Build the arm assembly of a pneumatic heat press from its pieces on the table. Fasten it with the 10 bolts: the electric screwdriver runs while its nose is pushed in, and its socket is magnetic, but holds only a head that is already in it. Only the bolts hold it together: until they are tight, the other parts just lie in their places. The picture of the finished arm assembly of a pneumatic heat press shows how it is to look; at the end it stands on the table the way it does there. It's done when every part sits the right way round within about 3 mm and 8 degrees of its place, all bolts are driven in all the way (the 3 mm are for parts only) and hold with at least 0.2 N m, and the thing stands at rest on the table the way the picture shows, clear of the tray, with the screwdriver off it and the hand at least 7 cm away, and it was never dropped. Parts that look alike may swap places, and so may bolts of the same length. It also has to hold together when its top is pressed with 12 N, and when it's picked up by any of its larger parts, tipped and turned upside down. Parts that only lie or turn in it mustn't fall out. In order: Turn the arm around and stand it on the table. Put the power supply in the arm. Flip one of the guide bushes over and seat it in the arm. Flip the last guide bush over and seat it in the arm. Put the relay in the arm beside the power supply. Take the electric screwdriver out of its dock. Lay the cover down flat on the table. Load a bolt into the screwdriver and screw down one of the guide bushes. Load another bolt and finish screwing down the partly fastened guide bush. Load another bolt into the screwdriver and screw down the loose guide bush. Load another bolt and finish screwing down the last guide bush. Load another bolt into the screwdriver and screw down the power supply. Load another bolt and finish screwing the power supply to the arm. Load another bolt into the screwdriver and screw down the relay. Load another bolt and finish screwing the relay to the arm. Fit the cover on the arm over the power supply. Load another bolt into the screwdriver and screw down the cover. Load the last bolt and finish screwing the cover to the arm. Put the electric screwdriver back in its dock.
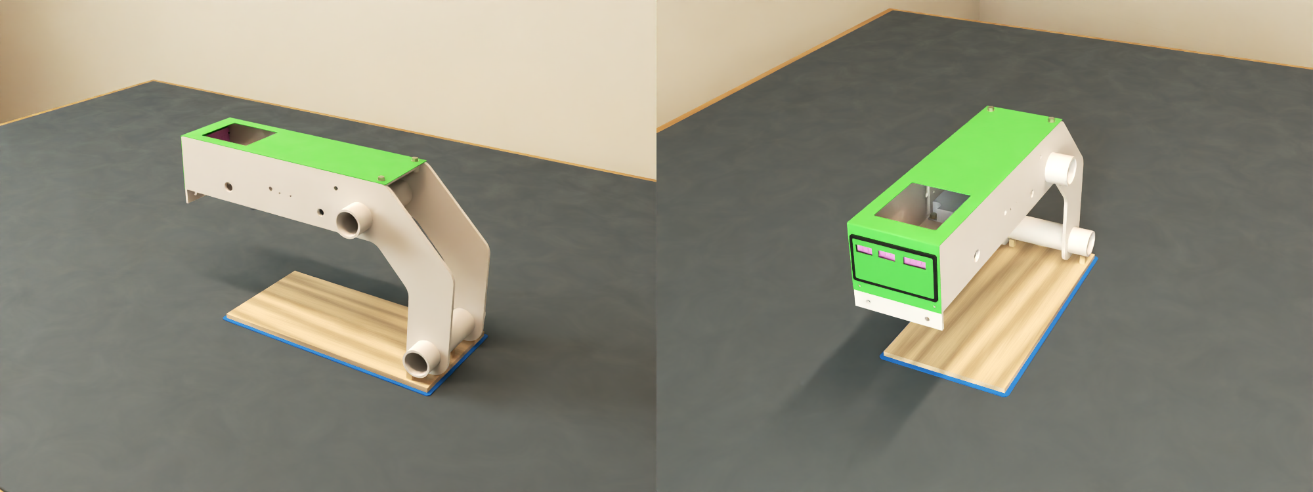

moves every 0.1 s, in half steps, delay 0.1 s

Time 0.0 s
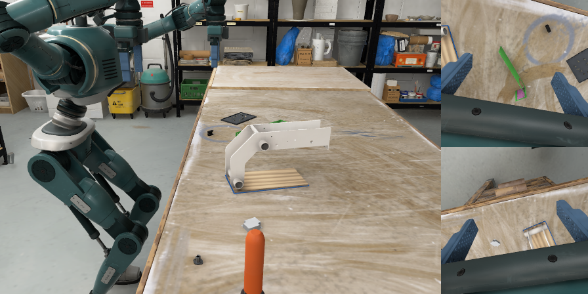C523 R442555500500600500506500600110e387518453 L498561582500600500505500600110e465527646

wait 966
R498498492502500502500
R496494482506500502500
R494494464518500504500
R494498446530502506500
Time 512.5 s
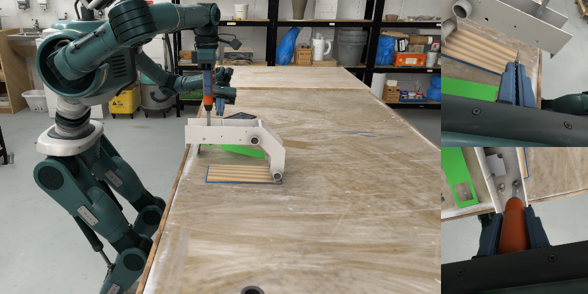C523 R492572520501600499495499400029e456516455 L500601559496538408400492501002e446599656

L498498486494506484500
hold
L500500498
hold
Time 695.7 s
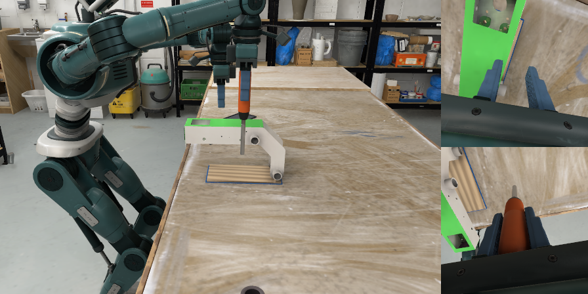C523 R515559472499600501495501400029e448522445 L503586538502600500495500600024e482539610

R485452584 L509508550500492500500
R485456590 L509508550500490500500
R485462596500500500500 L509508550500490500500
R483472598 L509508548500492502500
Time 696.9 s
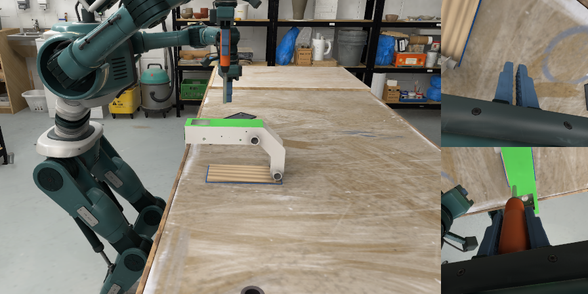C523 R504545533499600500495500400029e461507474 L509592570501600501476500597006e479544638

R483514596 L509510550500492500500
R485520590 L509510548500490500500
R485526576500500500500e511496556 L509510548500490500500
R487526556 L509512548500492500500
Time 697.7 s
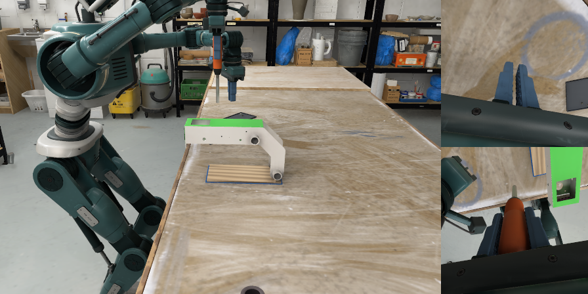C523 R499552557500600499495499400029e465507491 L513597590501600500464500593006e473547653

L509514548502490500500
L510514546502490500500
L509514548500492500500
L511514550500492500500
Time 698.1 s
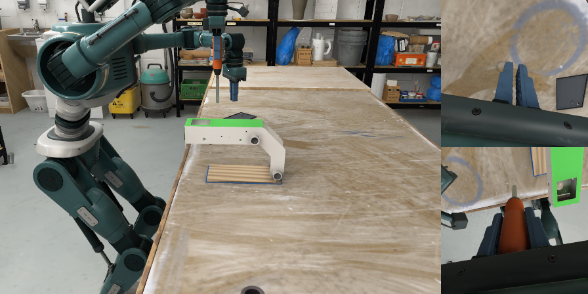C523 R499552557500600499495499400029e465507491 L515599599501600501458500591006e470548658

L511512548500492500500
L510512546500490500500
L508514546500490500500
L507514548500492500500
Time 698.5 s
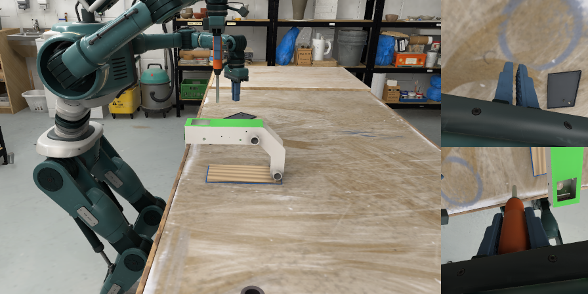C523 R499552557500600499495499400029e465507491 L518602611501600501452500588006e465550664

L508516546500492500500
L508514546500492500500
L510514546500492500500
L511514548500490500500
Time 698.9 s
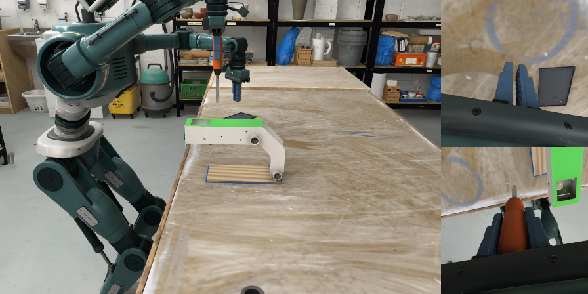C523 R499552557500600499495499400029e465507491 L519606621501600501447500585006e461551669

L511516548500490500500
L512516546500492500500
L509514548500492500500e488496512
L509512548500492500500
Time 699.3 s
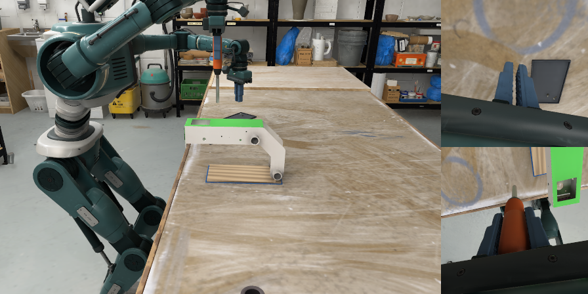C523 R499552557500600499495499400029e466507491 L522609631500600500441500581006e458552672

L509514548500492500500
L509518548502492500500
L509518548502490500500
L510518546500490500500
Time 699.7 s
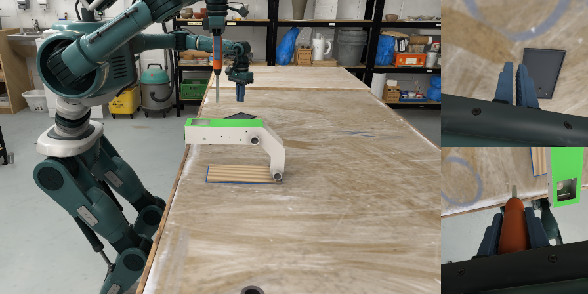C523 R499552557500600499495499400029e466506491 L524612641500600501436499577006e456552674

L510516544500492500500
L510516544500492500500
L510518546500492500500
L509520548500492498500
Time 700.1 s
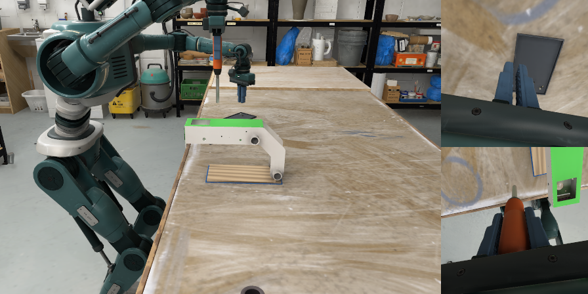C523 R499552557500600499495499400029e466506491 L525616651500600501432499573006e454554675

L507518548500490498500
L508518546500490500500
L508520544500492500500
L510522546500492500500
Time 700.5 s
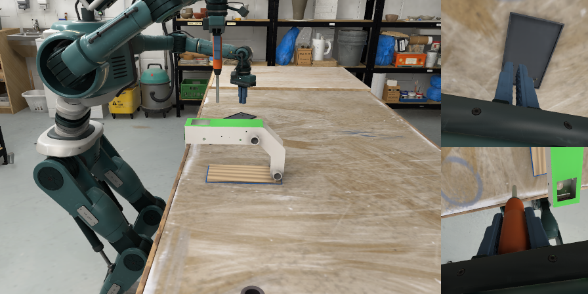C523 R499552557500600499495499400029e466506491 L527620661500600500427500568006e454555675

L510522546500492500500
L510522544500492500500
L508524542502492500500
L506528538502492500500
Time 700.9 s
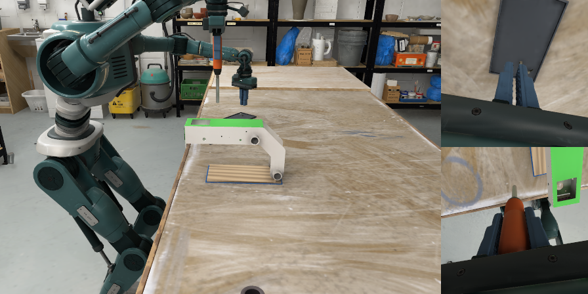C523 R499552557500600499495499400029e466506491 L529625670500600500423500564006e455557674

L506534534500492500500
L506536526500492498500
L504536516
L502530508
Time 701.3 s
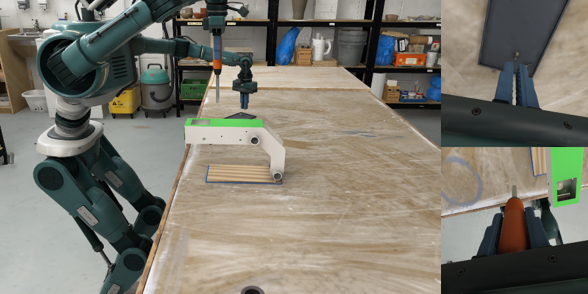C523 R499552557500600499495499400029e466506491 L530633676500600501420500560006e456560672

L502522504
L502512500
hold
hold
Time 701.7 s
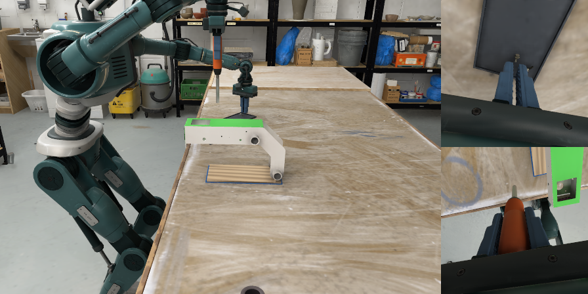C523 R499552557500600499495499400029e466506491 L530636676500600501420500560006e457562671

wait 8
L498502500
L498504500
L500506500
L500506498500500502500
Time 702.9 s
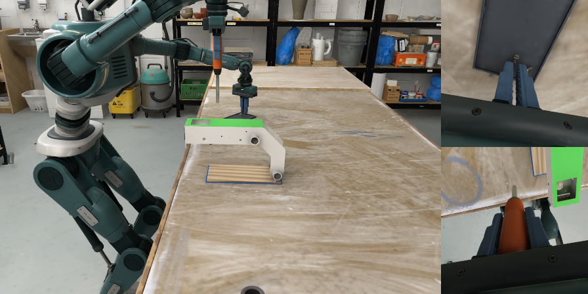C523 R499552557500600499495499400029e466506491 L530636677500600501420500560006e457562671

L500508498
L500510500
L500510500
L498508498
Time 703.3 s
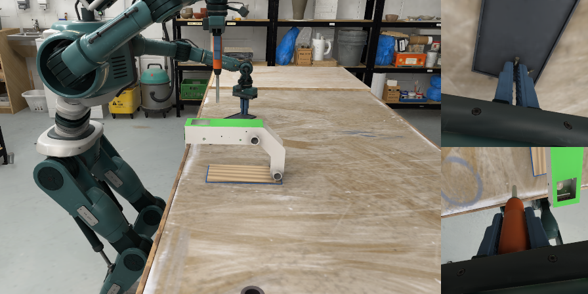C523 R499552557500600499495499400029e466506491 L530638676500600501420499560006e458563670

L498506500
L500506502
hold
hold
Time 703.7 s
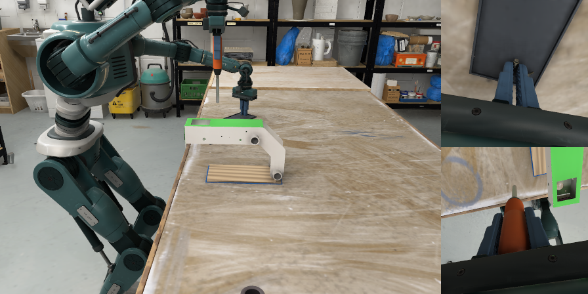C523 R499552557500600499495499400029e466506491 L530639676500600501420499560006e458564670

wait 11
L500500498500500500494
hold
hold
hold
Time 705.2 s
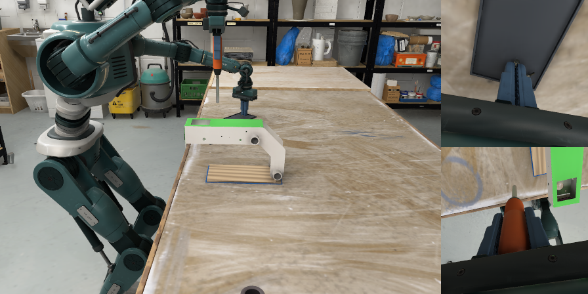C523 R499552557500600499495499400029e466506491 L530639676500600501420499560002e458564670

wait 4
L500498500
L498486498
L498472494498498500500
L494458480490494502500
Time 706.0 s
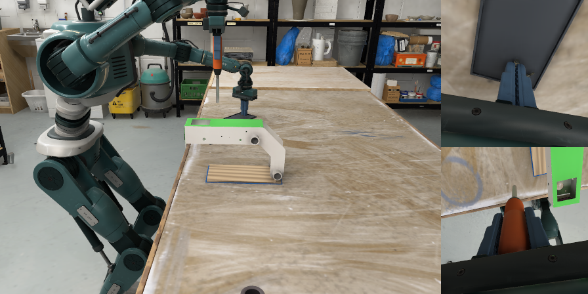C523 R499552557500600499495499400029e466506491 L530638676500600501420499560002e457562671

L488448462484492502500
L483444440476490502500
L477446420470488504500
L475456404468486506500
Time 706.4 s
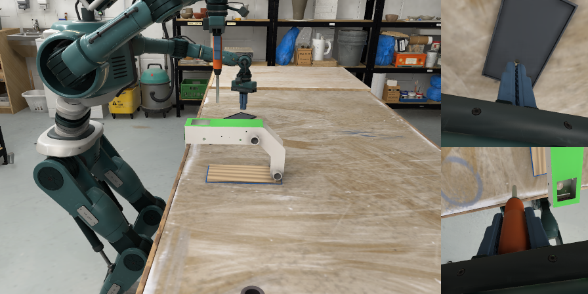C523 R499552557500600499495499400029e466506491 L527627666499599487416506554002e453559675

L473464394466486506500
L471470392464484508500e484498514
L471470392464484508500
L471468390464486508500
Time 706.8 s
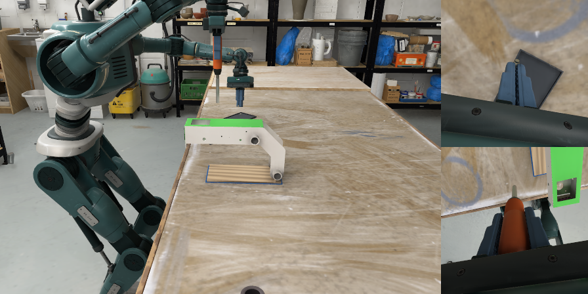C523 R499553557500600499495499400029e465507491 L521620644498593464410514542002e449559678

L469468390464486510500
L469470390464486512500
L471474390464488512500
R500500500 L471476390464488512500
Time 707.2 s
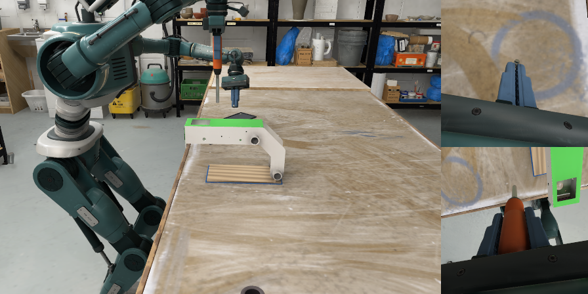C523 R499552557500600499495499400029e465507491 L515613621496581441406517529002e447561679

L469476390464488512500e500512498
L471476390466488512500
L475476392466490512500
L475474390466492514500
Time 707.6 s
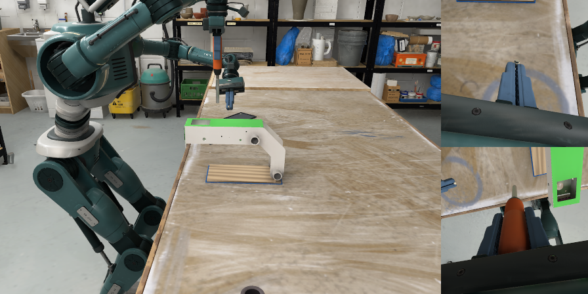C523 R499553557500600499495499400029e465507491 L509608597496563423402514517002e448564678

L475474392466492516500
L473474392464492516500
R498500500 L473478396466492514500
R498504500 L477484408470494514500
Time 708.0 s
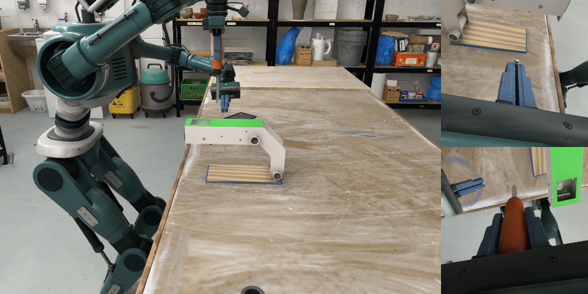C523 R499552557500600499495499400029e465507491 L503603573495541409401506508002e451572673

R498508500 L483486420474496512500
R500512500 L489490442480496508500
R500514500 L494494464488498506500e508514484
R500512500 L496498484
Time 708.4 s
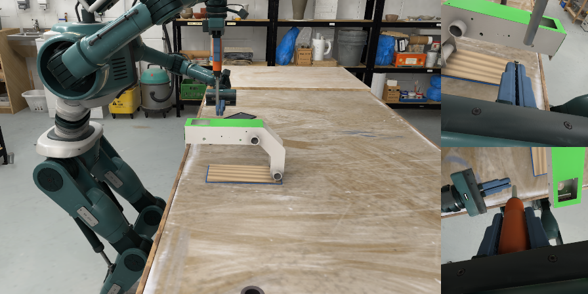C523 R499555557500600499495499400029e466508490 L500600558496525403400500505002e454578668

R500508500 L500500494
L500500500
hold
hold
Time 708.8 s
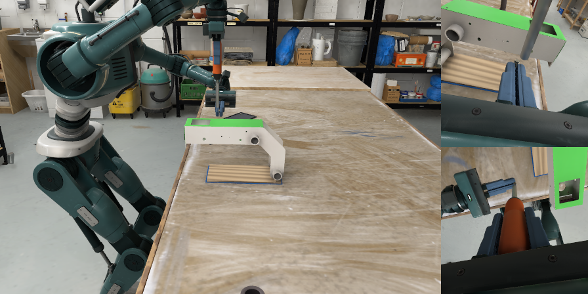C523 R499556557500600499495499400029e466508490 L499600557495524403400499505002e454578667

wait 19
R502500498
R504502498
R506504498
R508508498
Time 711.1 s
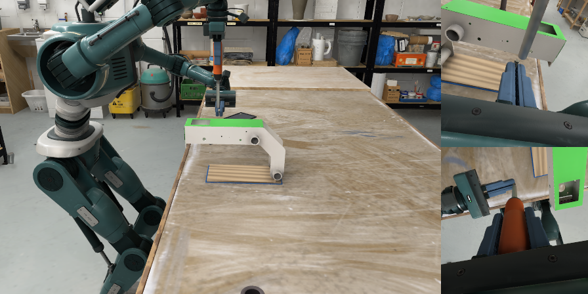C523 R499557557500600499495499400029e466509490 L499600557495524403400499505002e454578667

R506508498500494500500
R504506500500480500500
R500504502500464500500
R498502502500450500500
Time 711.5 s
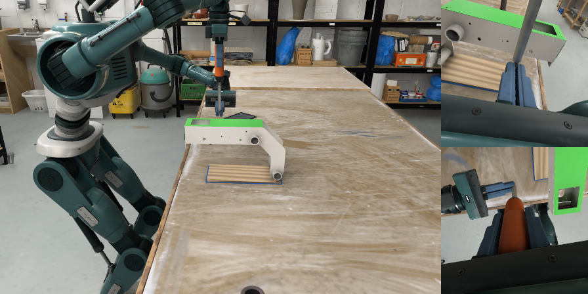C523 R501559557500600499509499400029e468511490 L499601557495524403400499505002e454578667

R498500500500440500500
R500500498500436500500
R502500498500436500500
R502500498500438500500
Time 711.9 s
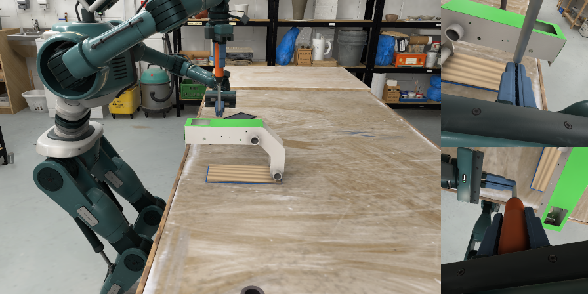C523 R501559557500600499552499415029e469513489 L499601557495524403400499505002e454578667

R502500500500438500500 L500498500498500500500
R500502500500436498500
R500502502500436498500
R498502502500436498500
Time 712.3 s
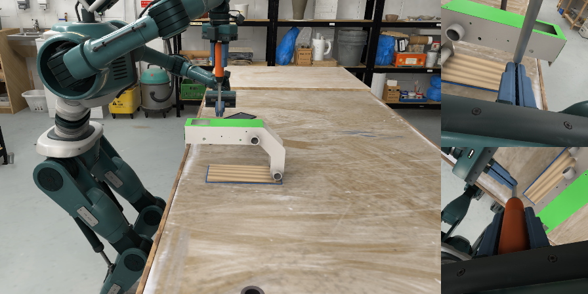C523 R501559557500600500585499447029e470516489 L500601557495524403400499505001e454579667

R498502502500436498500
R500502500500436498500
R502502498500442500500
R502502498500454500500e502502498
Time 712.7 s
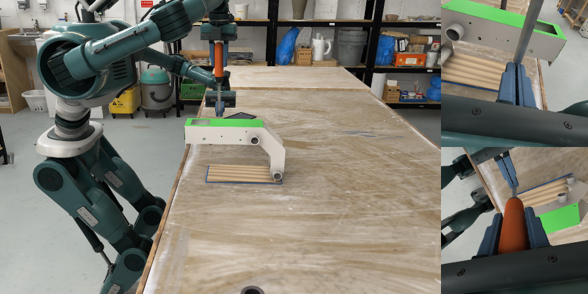C523 R501559557501600500599499490029e471519489 L500601557495524403400499505001e454578667

R500502500500470498500
R500502500500486498500
hold
R500502500500500500500
